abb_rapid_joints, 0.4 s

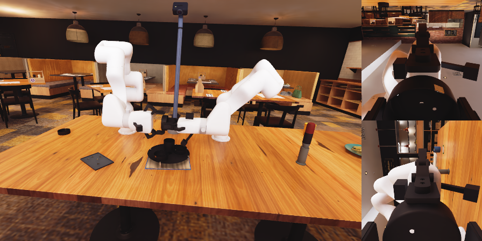R joints 11 12 0 138 100 84 119, 442 -14 216, 1 100 0, 0 0 -100, 89. L joints 120 -48 -102 138 77 44 29, 441 13 215, -1 -100 1, 100 -1 0, 72. Camera 1243 126 488, -95 -6 -30, -8 100 4
T_ROB_R: MoveAbsJ [11.5,12.4,0.2,138.2,100.3,84.0,118.9], vmax, fine, tool0;
T_ROB_R: g_MoveTo 88.5;
T_ROB_L: MoveAbsJ [120.3,-48.0,-101.8,137.7,76.9,44.1,29.4], vmax, fine, tool0;
T_ROB_L: g_MoveTo 72.4;

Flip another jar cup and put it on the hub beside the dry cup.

T_ROB_R: MoveAbsJ [9.4,12.1,-1.6,139.0,97.1,86.2,118.9], vmax, fine, tool0;
T_ROB_L: MoveAbsJ [117.9,-45.7,-100.5,138.4,74.9,44.7,30.2], vmax, fine, tool0;
T_ROB_L: g_MoveTo 62.9;
